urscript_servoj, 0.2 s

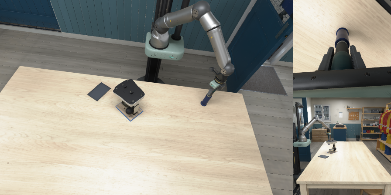R joints -38 43 3 86 -3 50 4, 494 379 907, 1 0 -100, -63 78 -1, 34. Torso joints 528. Base. Camera 1214 -108 1788, -57 4 -82, -7 99 9
servoj([-0.6595, 0.7522, 0.0578, 1.5077, -0.0591, 0.8767, 0.0645])
rq_move(176)
set_torso([0.528])
set_base([0.000, 0.000, 0.0000])

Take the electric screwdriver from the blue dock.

servoj([-0.6629, 0.7587, 0.0518, 1.5109, -0.0529, 0.8663, 0.0599])
rq_move(199)
set_torso([0.546])
